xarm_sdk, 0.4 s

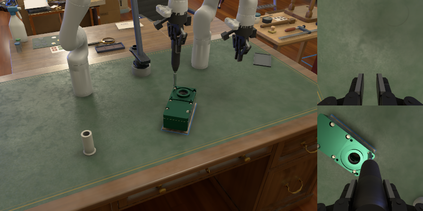R 329 34 298, 0 -1 -100, -100 0 0, 35. L 385 318 221, 0 0 -100, -99 16 0, 17. Camera 1319 -482 829, -73 32 -60, 40 91 0
right.set_servo_cartesian([329.0, 34.0, 297.5, 179.9, -0.4, -90.1])
right.set_gripper_position(352)
left.set_servo_cartesian([385.3, 318.1, 220.9, -179.8, 0.0, -99.1])
left.set_gripper_position(173)

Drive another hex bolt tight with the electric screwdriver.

right.set_servo_cartesian([330.0, 34.7, 284.5, 179.8, -0.2, -90.1])
right.set_gripper_position(255)
left.set_servo_cartesian([385.3, 318.2, 220.9, -179.8, 0.0, -99.1])
